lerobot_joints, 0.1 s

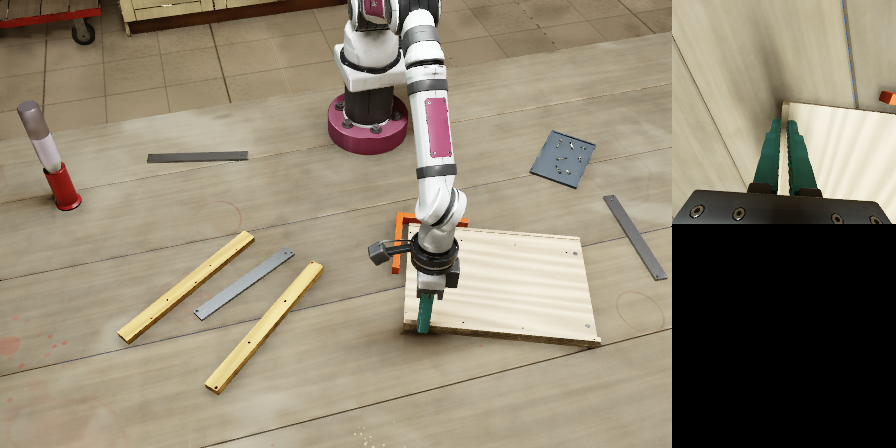R joints 6 56 77 -14 48 -86, 510 -63 783, 10 -3 -99, -92 37 -10, 8. Camera 1045 -352 1668, -65 18 -74, 26 97 0
{"j1.pos": 6.4, "j2.pos": 55.8, "j3.pos": 77.1, "j4.pos": -14.4, "j5.pos": 48.3, "j6.pos": -86.0, "grip.pos": 10}

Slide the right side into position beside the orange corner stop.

{"j1.pos": 6.6, "j2.pos": 55.5, "j3.pos": 78.0, "j4.pos": -14.3, "j5.pos": 47.1, "j6.pos": -85.2, "grip.pos": 0}
